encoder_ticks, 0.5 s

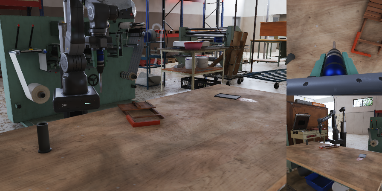R joints -22 20 89 0 70 3, 481 96 288, -1 -1 -100, -32 95 -1, 36. Torso joints 439. Base. Camera 1676 -71 420, -93 29 -23, 30 95 -1
1801,2281,3064,2045,2849,2085,36,439,0,0,2048

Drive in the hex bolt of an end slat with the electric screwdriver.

1609,2236,3152,2046,2805,2150,26,439,0,0,2048
